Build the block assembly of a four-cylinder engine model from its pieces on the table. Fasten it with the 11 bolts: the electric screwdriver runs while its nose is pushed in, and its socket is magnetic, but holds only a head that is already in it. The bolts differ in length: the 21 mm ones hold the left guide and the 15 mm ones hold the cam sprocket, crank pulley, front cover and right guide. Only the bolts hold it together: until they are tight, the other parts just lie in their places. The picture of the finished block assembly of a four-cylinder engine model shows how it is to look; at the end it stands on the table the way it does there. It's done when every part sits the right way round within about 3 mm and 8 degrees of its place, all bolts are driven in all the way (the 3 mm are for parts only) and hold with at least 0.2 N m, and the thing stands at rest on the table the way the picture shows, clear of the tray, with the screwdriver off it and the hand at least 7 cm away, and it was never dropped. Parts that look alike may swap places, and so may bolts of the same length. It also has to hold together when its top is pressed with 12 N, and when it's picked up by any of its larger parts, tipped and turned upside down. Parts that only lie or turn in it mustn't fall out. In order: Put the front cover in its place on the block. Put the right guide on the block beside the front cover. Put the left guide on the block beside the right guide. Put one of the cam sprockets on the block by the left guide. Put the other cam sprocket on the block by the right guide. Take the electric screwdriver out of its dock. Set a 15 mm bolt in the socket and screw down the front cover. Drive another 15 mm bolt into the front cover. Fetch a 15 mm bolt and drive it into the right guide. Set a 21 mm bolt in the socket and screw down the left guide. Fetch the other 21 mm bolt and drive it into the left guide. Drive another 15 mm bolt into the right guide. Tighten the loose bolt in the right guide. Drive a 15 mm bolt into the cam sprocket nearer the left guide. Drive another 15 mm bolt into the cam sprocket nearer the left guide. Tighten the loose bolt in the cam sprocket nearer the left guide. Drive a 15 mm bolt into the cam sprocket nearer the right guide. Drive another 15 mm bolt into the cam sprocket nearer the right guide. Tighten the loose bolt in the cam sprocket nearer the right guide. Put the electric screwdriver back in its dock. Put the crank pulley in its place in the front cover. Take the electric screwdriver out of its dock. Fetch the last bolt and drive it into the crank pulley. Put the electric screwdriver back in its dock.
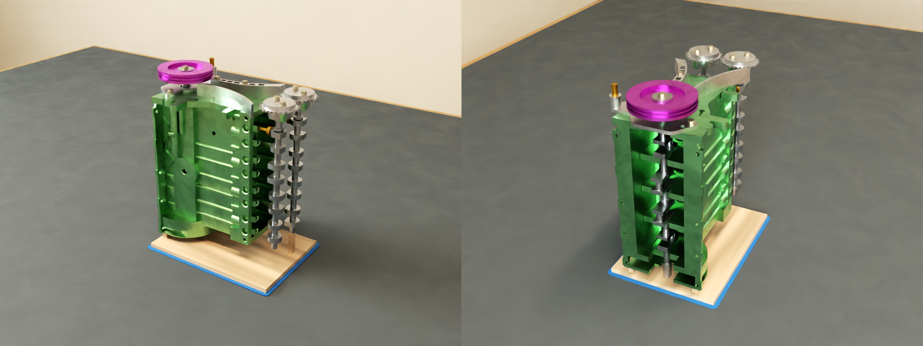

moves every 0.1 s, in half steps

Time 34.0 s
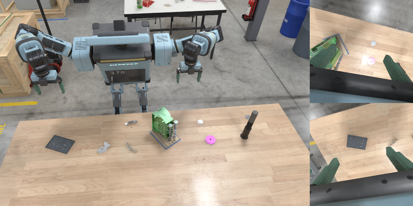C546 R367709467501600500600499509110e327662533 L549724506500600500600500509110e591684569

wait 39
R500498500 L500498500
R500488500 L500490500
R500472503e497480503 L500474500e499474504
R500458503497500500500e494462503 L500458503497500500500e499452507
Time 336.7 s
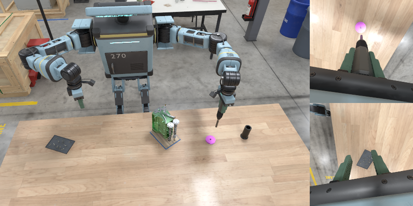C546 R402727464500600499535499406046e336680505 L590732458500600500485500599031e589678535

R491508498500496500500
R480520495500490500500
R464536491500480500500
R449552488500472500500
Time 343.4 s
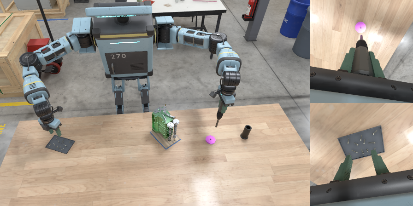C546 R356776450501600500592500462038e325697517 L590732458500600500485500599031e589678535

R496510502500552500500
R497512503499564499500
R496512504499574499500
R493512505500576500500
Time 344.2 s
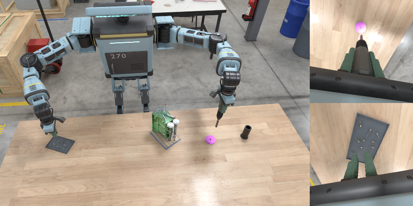C546 R354781452501600500514500401015e325699519 L590732458500600500485500599031e589678535

R493514505499574501500
R495514506500576500500
R496514504500578500500
R494514503500576500500
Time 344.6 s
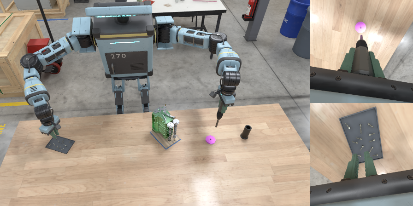C546 R353784453500600500465500406015e325701519 L590732458500600500485500599031e589678535

R494514503500574500500e500500500
R494510503500568500500
R497508503500558500500
R497506503500540500500
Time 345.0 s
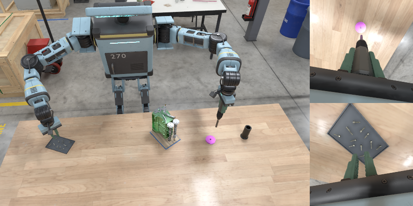C546 R351786454500600500420500440015e325702519 L590732458500600500485500599031e589678535

R497504503500524500500
R499502501500512500500
hold
hold
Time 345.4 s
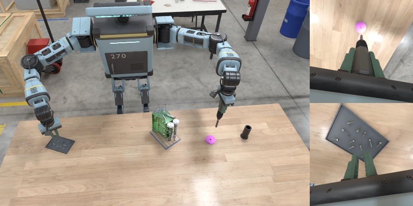C546 R351787454500600500413500450015e325702520 L590732458500600500485500599031e589678535

hold
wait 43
R500502500500500500496
R499508501
R499516501
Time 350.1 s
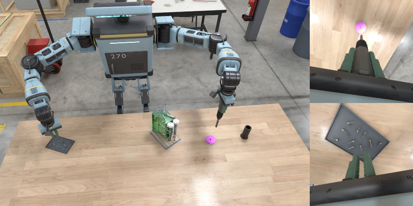C546 R351788454500600500413500450011e325702520 L590732458500600500485500599031e589678535

R500526503500502500500
R499534504
R497536503499502501500
R497532503
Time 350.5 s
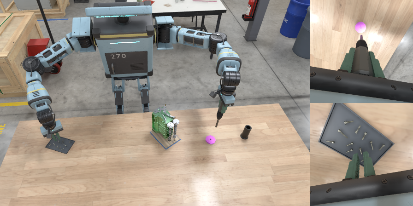C546 R351795455499600500413499451011e326705519 L590732458500600500485500599031e589678535

R497524503
R499518501
R501512501
R500506500
